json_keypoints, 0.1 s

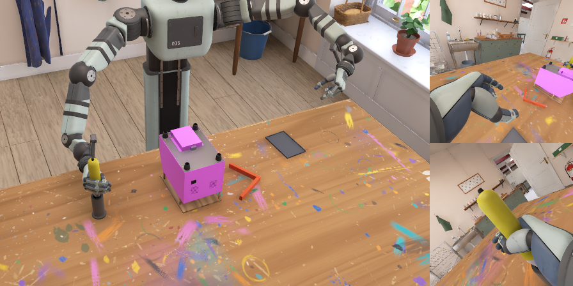R 661 -429 159, 76 65 2, 65 -76 2, 0, tips 11 48 96, 17 36 102, 4 32 100, -10 36 101. L 551 376 289, -16 -77 -61, -98 20 0, 34, tips 12 -7 104, 12 -71 105, 6 -36 63, -8 -34 55. Base. Camera 1753 -579 1218, -71 32 -63, 37 93 7
{"right": {"points": [569.5, -506.3, 157.6, 654.5, -421.0, 159.3, 667.4, -436.2, 159.6], "thumb": [11.4, 48.2, 96.2], "index": [17.4, 36.3, 102.2], "middle": [4.3, 32.0, 100.0], "ring": [-10.0, 35.8, 100.8]}, "left": {"points": [570.6, 469.0, 362.8, 524.9, 381.7, 289.2, 577.9, 370.8, 289.2], "thumb": [12.4, -7.2, 104.1], "index": [12.4, -71.5, 105.3], "middle": [5.5, -36.3, 62.6], "ring": [-8.3, -34.0, 55.3]}, "base": [0.0, 0.0, 0.000]}

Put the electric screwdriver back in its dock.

{"right": {"points": [569.3, -506.8, 153.7, 654.6, -421.9, 155.0, 667.8, -437.5, 155.3], "thumb": [15.5, 63.1, 87.2], "index": [15.4, 21.4, 93.2], "middle": [4.6, 31.6, 99.6], "ring": [-9.3, 33.4, 99.7]}, "left": {"points": [570.2, 469.3, 362.9, 524.7, 382.0, 289.2, 577.5, 371.0, 289.3], "thumb": [12.3, -7.4, 104.1], "index": [12.4, -71.7, 105.4], "middle": [5.5, -36.3, 62.3], "ring": [-8.3, -34.0, 55.4]}, "base": [0.0, 0.1, 0.000]}
